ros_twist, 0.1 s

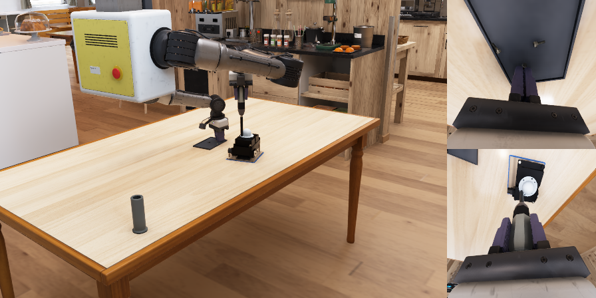R 494 -135 272, 2 1 -100, 56 -83 0, 30. L 609 71 17, 9 -3 -100, 34 94 1, 2. Base. Camera -1072 -1215 733, 75 57 -34, 59 -80 -3

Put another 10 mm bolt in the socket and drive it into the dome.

right_twist: {linear: {x: 0.000, y: 0.000, z: 0.000}, angular: {x: 0.00, y: 0.00, z: 0.00}}
right_gripper: {position: 0.000}
left_twist: {linear: {x: -0.011, y: -0.002, z: 0.067}, angular: {x: -0.02, y: -0.19, z: -0.46}}
left_gripper: {position: 0.000}
cmd_vel: {linear: {x: 0.000, y: 0.000}, angular: {z: 0.00}}
